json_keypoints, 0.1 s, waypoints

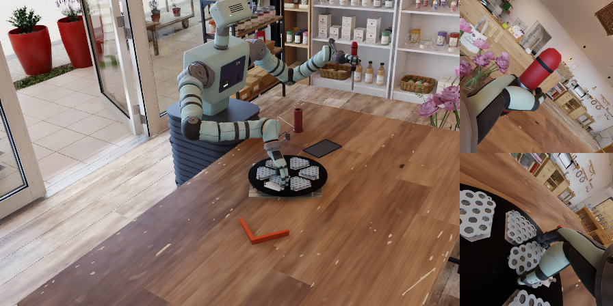R 578 -323 41, 2 -1 -100, 78 -63 2, 69, tips 12 -1 105, 18 81 105, 3 80 105. L 562 331 303, 50 -87 2, -87 -49 9, 0, tips 30 -53 86, 18 -33 55, 5 -34 55. Base. Camera 1392 -1626 1007, -55 68 -48, 80 60 -7
{"right": {"points": [575.1, -322.0, 161.1, 543.0, -295.1, 40.1, 612.3, -351.3, 42.1], "thumb": [12.4, -1.1, 104.9], "index": [18.2, 81.2, 105.4], "middle": [3.1, 80.3, 105.4]}, "left": {"points": [502.0, 435.6, 300.5, 553.0, 326.6, 303.4, 570.3, 336.4, 301.6], "thumb": [29.6, -53.1, 86.4], "index": [17.6, -33.3, 54.9], "middle": [4.6, -33.8, 54.5]}, "base": [0.0, 0.0, 0.000]}

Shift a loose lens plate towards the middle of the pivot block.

{"right": {"points": [575.9, -322.4, 161.1, 539.1, -292.0, 40.3, 615.9, -354.6, 41.9], "thumb": [12.4, -7.0, 104.7], "index": [18.2, 85.8, 105.3], "middle": [3.2, 85.0, 105.3]}, "left": {"points": [501.7, 437.1, 300.7, 552.9, 328.2, 303.2, 570.2, 338.1, 301.6], "thumb": [28.3, -55.4, 85.1], "index": [17.4, -40.2, 48.6], "middle": [4.8, -41.0, 49.0]}, "base": [0.1, 0.8, 0.000]}
